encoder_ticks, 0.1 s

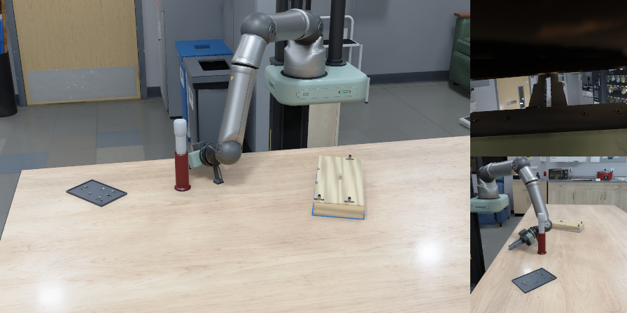R joints 39 75 0 80 -61 76 -23, 300 -454 14, -79 -46 -42, 50 -87 0, 6. Torso joints 571. Base. Camera 2039 -635 771, -90 18 -39, 19 98 0
2492,2906,2049,2962,1353,2910,1783,6,571,0,0,2048

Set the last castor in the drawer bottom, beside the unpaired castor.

2492,2902,2050,2967,1353,2908,1784,0,571,0,0,2048
